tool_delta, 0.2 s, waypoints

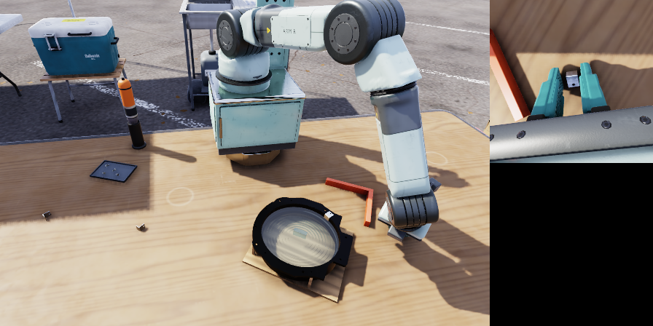R 400 573 480, 38 81 45, 77 0 -64, 25. Camera 591, 1 62 79, 100 -2 0

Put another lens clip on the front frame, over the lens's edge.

R500500500500500500488
